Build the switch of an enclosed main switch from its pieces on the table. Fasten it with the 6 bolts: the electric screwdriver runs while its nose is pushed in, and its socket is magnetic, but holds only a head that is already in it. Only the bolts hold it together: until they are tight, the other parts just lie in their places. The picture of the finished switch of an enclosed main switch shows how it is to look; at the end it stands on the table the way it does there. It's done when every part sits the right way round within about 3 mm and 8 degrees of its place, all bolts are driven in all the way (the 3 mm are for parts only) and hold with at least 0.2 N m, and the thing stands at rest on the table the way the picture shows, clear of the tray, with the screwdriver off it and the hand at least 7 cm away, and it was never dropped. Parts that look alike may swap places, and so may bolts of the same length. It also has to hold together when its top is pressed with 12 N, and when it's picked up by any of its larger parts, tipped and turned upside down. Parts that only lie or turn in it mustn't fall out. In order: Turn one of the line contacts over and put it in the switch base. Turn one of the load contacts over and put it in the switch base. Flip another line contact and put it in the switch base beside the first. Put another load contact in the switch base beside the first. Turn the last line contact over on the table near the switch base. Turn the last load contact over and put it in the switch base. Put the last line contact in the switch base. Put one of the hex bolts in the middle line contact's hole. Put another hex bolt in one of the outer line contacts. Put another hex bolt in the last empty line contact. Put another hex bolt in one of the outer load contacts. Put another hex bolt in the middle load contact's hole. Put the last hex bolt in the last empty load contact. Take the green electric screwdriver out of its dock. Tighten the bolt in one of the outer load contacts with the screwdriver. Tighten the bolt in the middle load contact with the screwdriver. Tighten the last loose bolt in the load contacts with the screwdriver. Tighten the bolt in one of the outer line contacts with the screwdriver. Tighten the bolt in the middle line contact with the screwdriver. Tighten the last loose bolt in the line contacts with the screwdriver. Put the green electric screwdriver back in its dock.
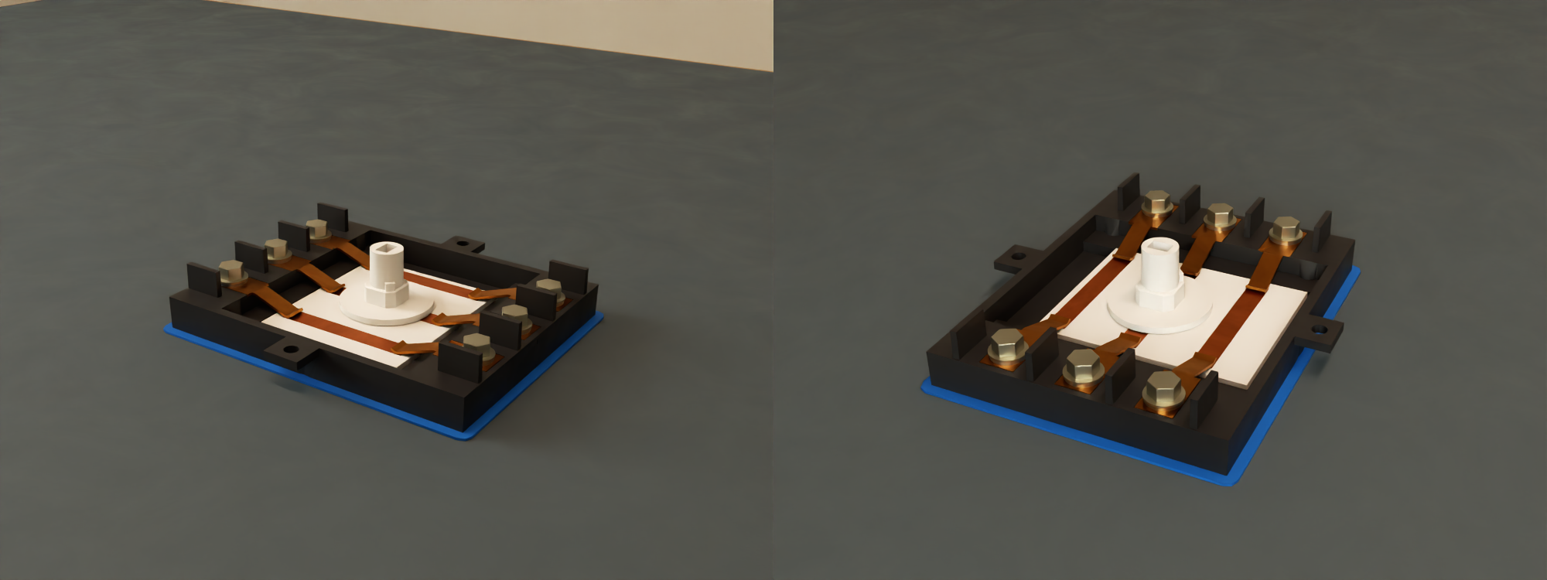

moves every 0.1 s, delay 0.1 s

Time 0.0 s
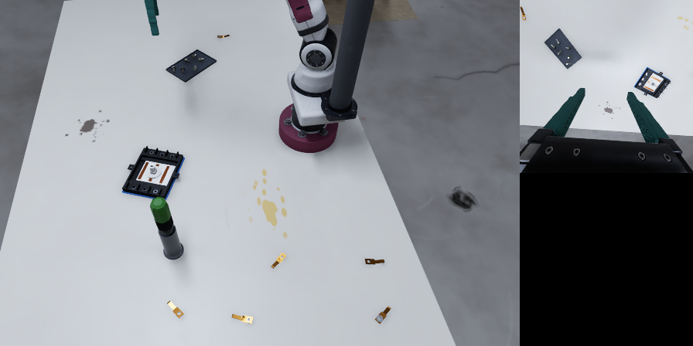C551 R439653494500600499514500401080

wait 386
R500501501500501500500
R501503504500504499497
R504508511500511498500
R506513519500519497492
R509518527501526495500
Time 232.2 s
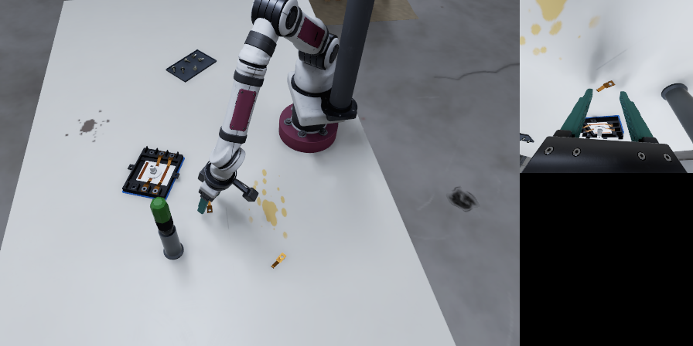C551 R473718403477594525435505424051

R501497498502533504500
R501498498502532504496
R501499499502532504500
R500501499502528504496
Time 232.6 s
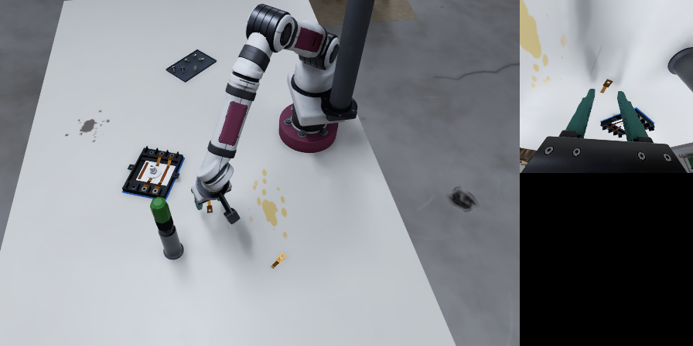C551 R474717402488592537407503464042

R500503499501521503500
R501505499500514502496
R500504499
R500503499500502500496
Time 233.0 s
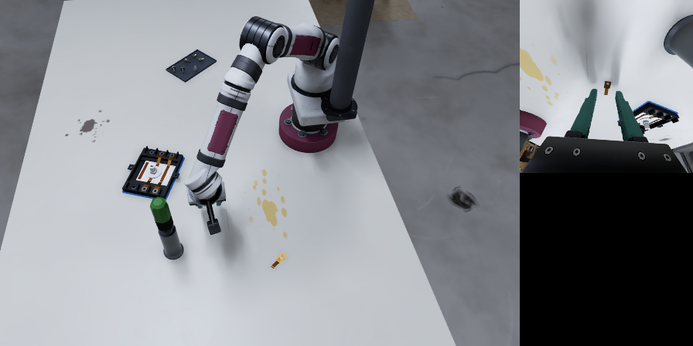C551 R474719402494591540401500485034

hold
R500500500500500500496
hold
hold
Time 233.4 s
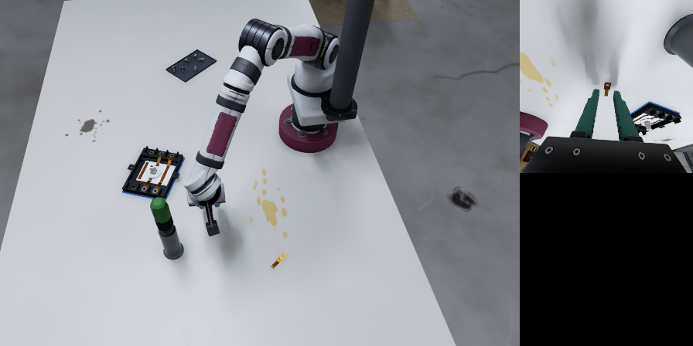C551 R474719402495591540401500486026

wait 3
R500500500500500500503
hold
hold
R500500500500500500496
hold
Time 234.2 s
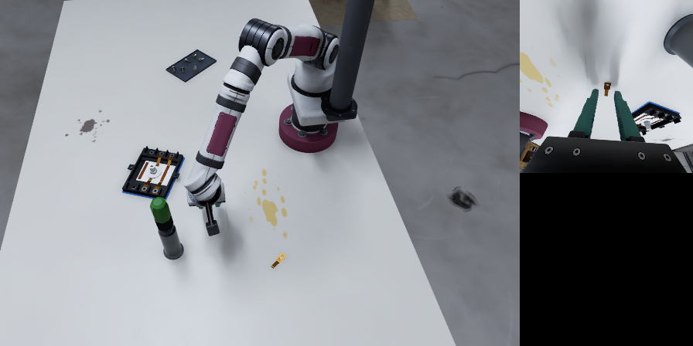C551 R474719402495591540401500486029

hold
hold
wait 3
R500500500500500500503
hold
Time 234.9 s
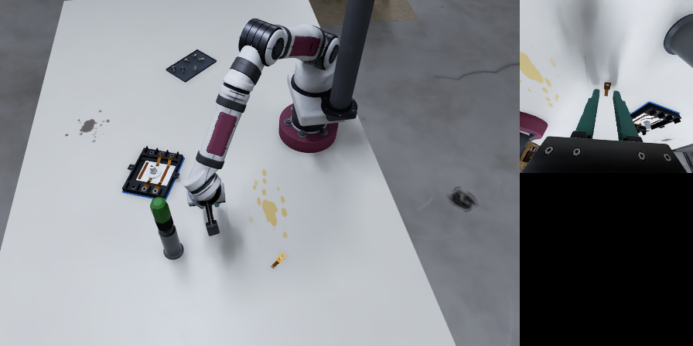C551 R474719402495591540401500486028

R500500500500500500497
hold
hold
hold
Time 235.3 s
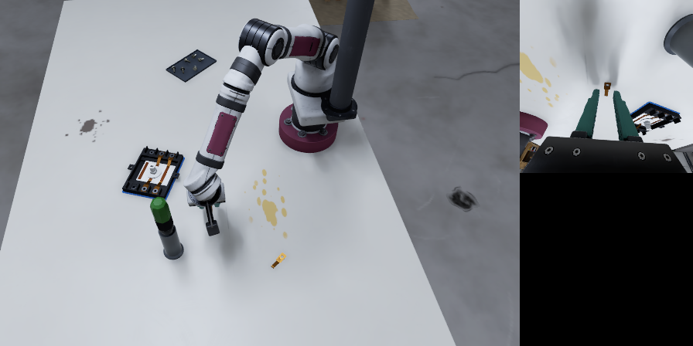C551 R474719402495591540401500486025

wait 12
R500502500
R499505500500500500503
R499509500
R499511501500500500497
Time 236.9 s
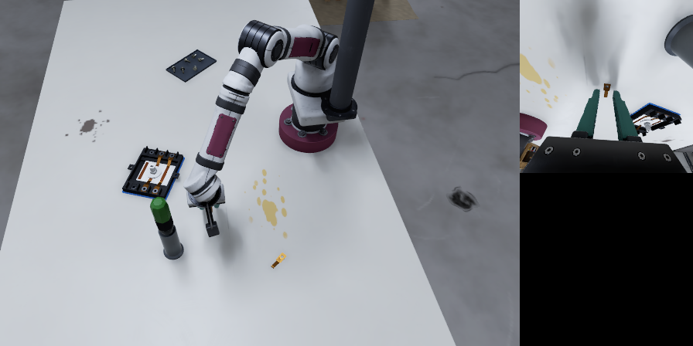C551 R474721402495591541401500486027

R500510501
R500507500
hold
R500501500
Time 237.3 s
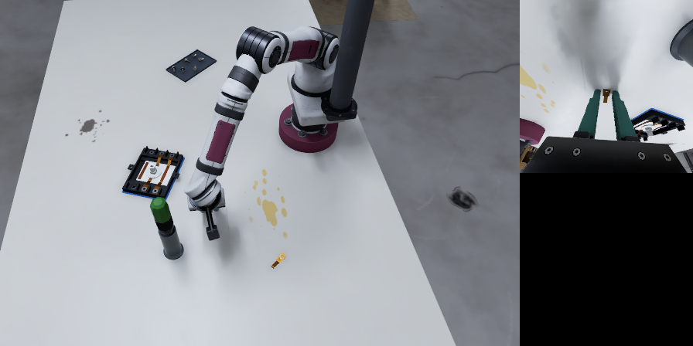C551 R474724402495591541401500486022

hold
R500500500500500500479
hold
hold
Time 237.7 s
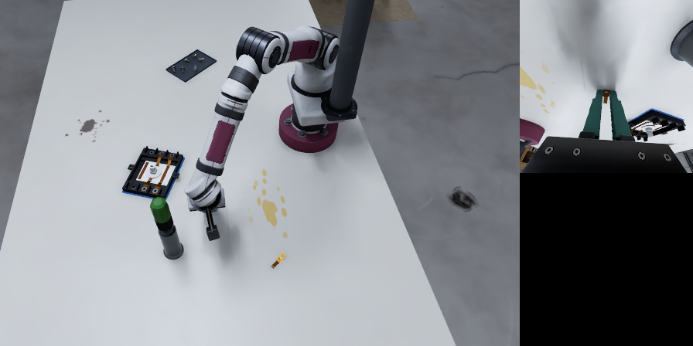C551 R474724402495591541401500486013

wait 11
R500499500
R500497500
R500492500500499500500
R500485500501497499500
R500480501503490497500
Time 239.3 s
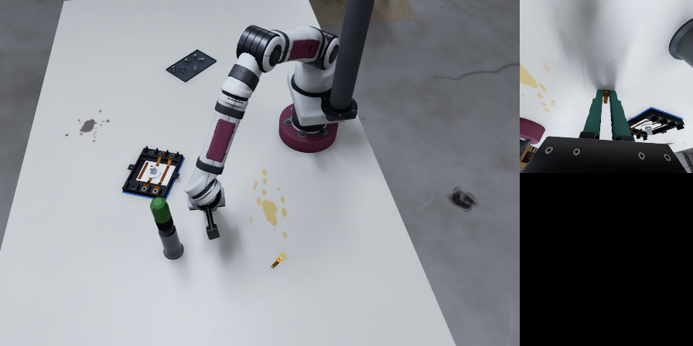C551 R474722402494591540401500485013

R501478502505481495500
R501479503507474494500
R501482503508471492500
R501485503510470491500
